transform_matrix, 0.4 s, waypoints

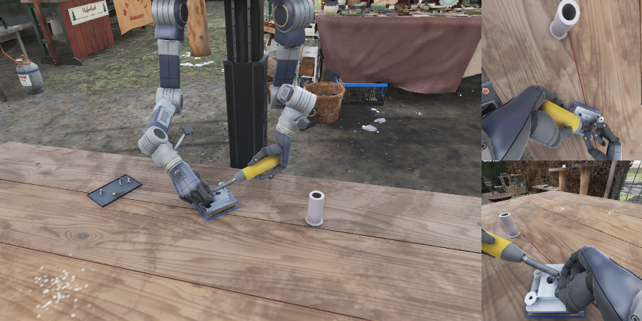R 483 45 38, -31 54 -78, 86 50 0, 0, tips 18 41 105, 19 54 107, 7 44 67, -10 42 60, -21 40 54. L 414 162 106, 45 -80 -39, -3 -45 89, 23, tips 17 -28 124, 23 -65 125, 6 -66 125, -10 -43 56, -21 -42 51. Base. Camera 1216 359 662, -81 -24 -54, -26 96 -4
right matrix: -0.393 0.865 -0.312 0.483 0.674 0.502 0.541 0.045 0.625 0.002 -0.781 0.038; gripper: 0.000; thumb: 0.018 0.041 0.105; index: 0.019 0.054 0.107; middle: 0.007 0.044 0.067; ring: -0.010 0.042 0.060; little: -0.021 0.040 0.054
left matrix: 0.892 -0.032 0.451 0.414 0.391 -0.447 -0.805 0.162 0.227 0.894 -0.386 0.106; gripper: 0.023; thumb: 0.017 -0.028 0.124; index: 0.023 -0.065 0.125; middle: 0.006 -0.066 0.125; ring: -0.010 -0.043 0.056; little: -0.021 -0.042 0.051
base: 0.000 0.000 0.000

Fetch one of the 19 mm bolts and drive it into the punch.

right matrix: -0.394 0.863 -0.315 0.481 0.674 0.504 0.539 0.046 0.625 0.000 -0.781 0.036; thumb: 0.019 0.043 0.105; index: 0.019 0.051 0.106; little: -0.021 0.040 0.053
left matrix: 0.893 -0.030 0.450 0.414 0.389 -0.454 -0.802 0.159 0.228 0.891 -0.393 0.102; gripper: 0.008; thumb: 0.020 -0.053 0.115; index: 0.021 -0.054 0.122; middle: 0.006 -0.052 0.119; little: -0.021 -0.041 0.051
